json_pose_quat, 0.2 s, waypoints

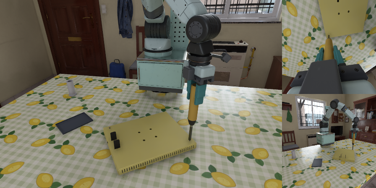R 434 177 976, 0 0 -100, -80 -61 1, 31. Camera 1001 154 1282, -85 -25 -46, -26 96 -4
{"arm": {"position": [0.434, 0.177, 0.976], "rotation": [0.003, 0.896, -0.444, 0.000], "gripper": 0.031}}

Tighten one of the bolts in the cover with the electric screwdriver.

{"arm": {"position": [0.434, 0.176, 0.972], "rotation": [0.000, 0.894, -0.448, -0.001], "gripper": 0.000}}
